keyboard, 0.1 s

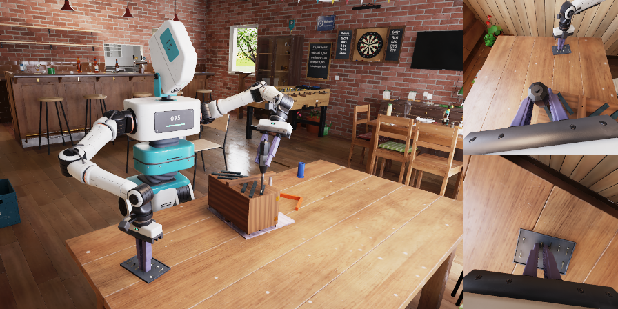R -266 682 909, 1 100 0, -86 1 51, 12. L 132 382 1160, -32 82 -47, -83 0 56, 34. Base. Camera 1457, 1 30 96, 100 -4 0

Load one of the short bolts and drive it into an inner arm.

R> x5 L> x10
